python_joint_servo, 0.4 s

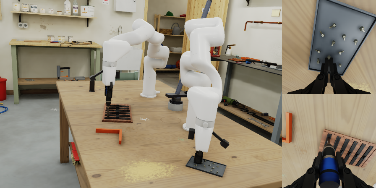R joints 73 41 -40 79 26 70 31, 501 114 164, 0 -1 -100, 0 -100 1, 31. L joints -13 12 -45 145 23 28 70, 254 667 29, 3 -2 -100, 53 85 0, 2. Camera 873 1490 560, -37 -89 -27, -93 36 7
right.servo_j([1.275, 0.709, -0.701, 1.381, 0.458, 1.226, 0.534])
right.gripper.move(0.031)
left.servo_j([-0.232, 0.212, -0.782, 2.534, 0.398, 0.488, 1.222])
left.gripper.move(0.002)

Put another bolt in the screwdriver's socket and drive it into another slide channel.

right.servo_j([1.277, 0.716, -0.697, 1.395, 0.460, 1.213, 0.533])
right.gripper.move(0.000)
left.servo_j([-0.234, 0.216, -0.778, 2.533, 0.403, 0.485, 1.219])
left.gripper.move(0.000)
